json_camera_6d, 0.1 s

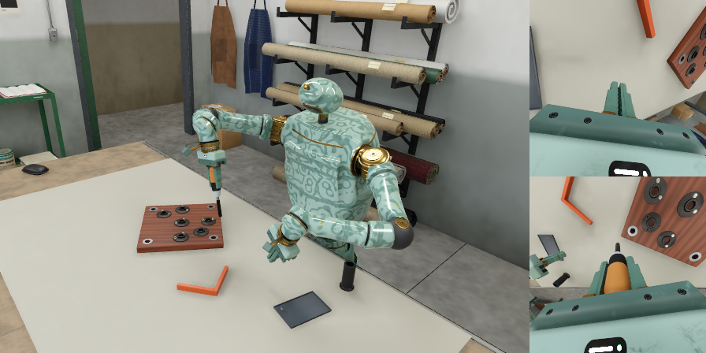R -173 27 1405, 12 96 23, -65 -10 76, 31. L 23 261 1284, -34 64 69, -44 -76 48, 3. Base. Camera 863, 4 -91 -42
{"right": {"position": [-0.173, 0.027, 1.405], "rotation": [-0.753, 0.241, -0.612, -0.647, -0.104, 0.755], "gripper": 0.031}, "left": {"position": [0.023, 0.261, 1.284], "rotation": [-0.829, 0.140, -0.541, -0.441, -0.760, 0.478], "gripper": 0.003}, "base": [0.000, 0.000, 0.000]}

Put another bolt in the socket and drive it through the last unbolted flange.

{"right": {"position": [-0.123, 0.011, 1.404], "rotation": [-0.754, 0.245, -0.610, -0.632, -0.017, 0.775], "gripper": 0.000}, "left": {"position": [0.009, 0.236, 1.320], "rotation": [-0.575, 0.477, -0.665, -0.702, -0.705, 0.102], "gripper": 0.000}, "base": [0.000, 0.000, 0.000]}
